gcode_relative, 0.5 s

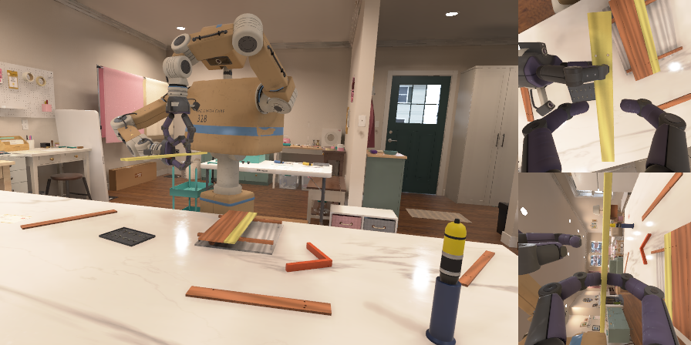R 343 128 267, 0 100 0, -1 0 -100, 0, tips 0 -10 130, 0 7 131. L 387 119 302, 0 0 -100, -3 100 0, 42, tips 0 29 130, 0 -29 131. Base. Camera 1051 898 378, -81 -56 -16, -58 82 4

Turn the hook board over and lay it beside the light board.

T1 G91 G1 X0.0 Y0.0 Z0.0 A0.0 B0.0 C0.0 S0.5
T2 G91 G1 X32.5 Y0.4 Z-31.0 A0.3 B-0.1 C0.5 S41.8
